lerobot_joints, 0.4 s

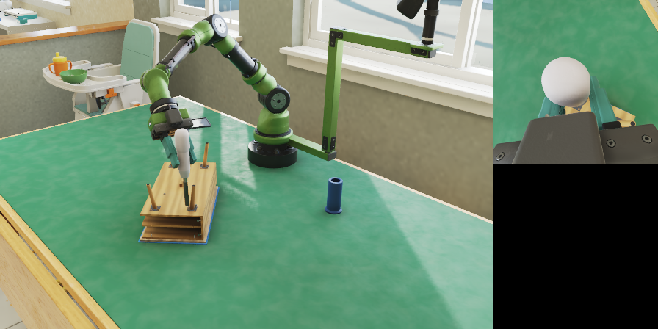R joints 22 38 46 82 2 60 -93, 501 214 217, 12 70 -71, 98 -17 0, 33. Camera 1105 1139 717, -59 -68 -42, -76 66 0
{"j1.pos": 22.3, "j2.pos": 38.3, "j3.pos": 46.0, "j4.pos": 82.4, "j5.pos": 2.3, "j6.pos": 60.0, "j7.pos": -93.2, "grip.pos": 35}

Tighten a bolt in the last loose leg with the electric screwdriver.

{"j1.pos": 22.6, "j2.pos": 38.4, "j3.pos": 46.1, "j4.pos": 83.7, "j5.pos": 2.9, "j6.pos": 58.5, "j7.pos": -93.3, "grip.pos": 0}
